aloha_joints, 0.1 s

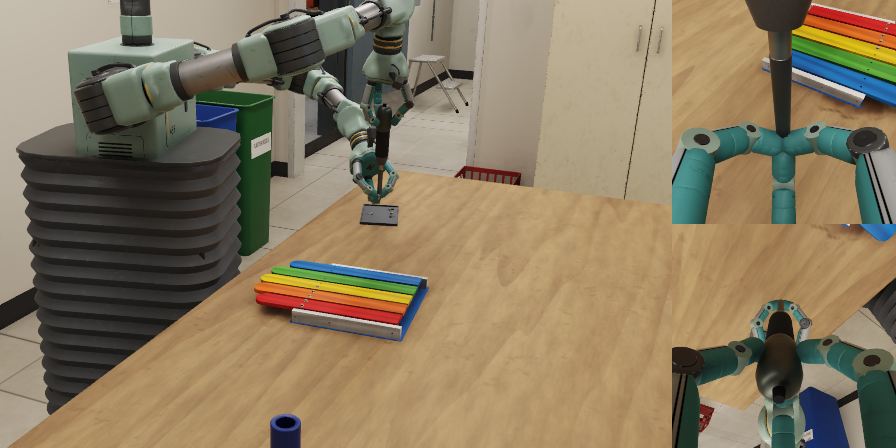R joints 109 6 -89 67 -102 109 38, 535 54 1081, -4 21 -98, -98 17 7, 28, tips 0 -26 144, 18 9 143, -18 10 143. L joints 82 52 -101 107 -78 24 -104, 533 95 891, 30 -78 -55, -75 -55 37, 0, tips 0 7 134, 6 -5 134, -6 -4 132. Torso joints 316. Base. Camera 621 -1565 1421, -10 94 -34, 99 12 2
[1.432, 0.905, -1.764, 1.867, -1.360, 0.419, -1.808, 0.00, 0.000, 0.007, 0.134, 0.006, -0.005, 0.134, -0.006, -0.004, 0.132, 1.900, 0.105, -1.556, 1.172, -1.777, 1.909, 0.665, 0.20, 0.000, -0.026, 0.144, 0.018, 0.009, 0.143, -0.018, 0.010, 0.143, 0.316, 0.000, 0.000, 0.000]

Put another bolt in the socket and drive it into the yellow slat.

[1.433, 0.906, -1.764, 1.868, -1.359, 0.419, -1.808, 0.00, 0.000, 0.001, 0.130, -0.001, 0.001, 0.128, 0.000, 0.000, 0.128, 1.903, 0.107, -1.566, 1.172, -1.762, 1.901, 0.468, 0.09, -0.001, -0.009, 0.137, 0.005, 0.001, 0.136, -0.003, -0.003, 0.133, 0.316, 0.000, 0.000, 0.000]
